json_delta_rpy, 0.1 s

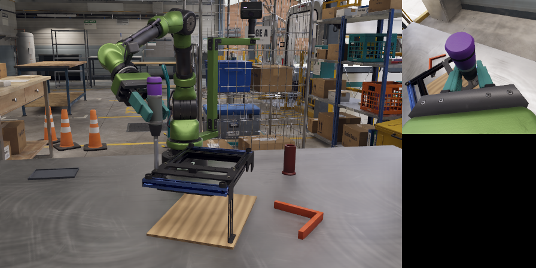R 257 -420 281, 82 -14 -56, -15 -99 2, 36. Camera 859 -1052 431, -58 78 -22, 80 60 0

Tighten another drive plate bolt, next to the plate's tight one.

{"arm": {"position": {"x": 0.3, "y": 0.2, "z": -0.3}, "grip": 0.28}}
